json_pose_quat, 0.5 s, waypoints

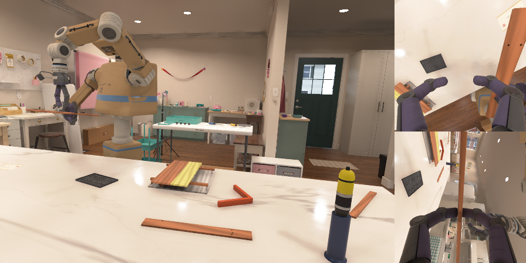R 314 130 260, 0 100 0, -12 0 99, 1, tips 0 -10 130, 0 7 130. L 404 223 299, 0 1 -100, 0 -100 -1, 45, tips 0 31 130, 0 -30 131. Base. Camera 740 1362 378, -71 -68 -16, -70 72 4
{"right": {"position": [0.314, 0.130, 0.260], "rotation": [0.040, -0.043, 0.704, 0.707], "gripper": 0.001, "thumb": [0.000, -0.010, 0.130], "index": [0.000, 0.007, 0.130]}, "left": {"position": [0.404, 0.223, 0.299], "rotation": [0.003, -1.000, -0.001, 0.002], "gripper": 0.045, "thumb": [0.000, 0.031, 0.130], "index": [0.000, -0.030, 0.131]}, "base": [0.000, 0.000, 0.000]}

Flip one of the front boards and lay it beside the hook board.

{"right": {"position": [0.311, 0.129, 0.261], "rotation": [0.001, -0.002, 0.706, 0.708], "gripper": 0.000, "thumb": [0.000, 0.002, 0.121], "index": [0.000, -0.014, 0.115]}, "left": {"position": [0.403, 0.130, 0.294], "rotation": [0.001, -1.000, -0.001, 0.002]}}
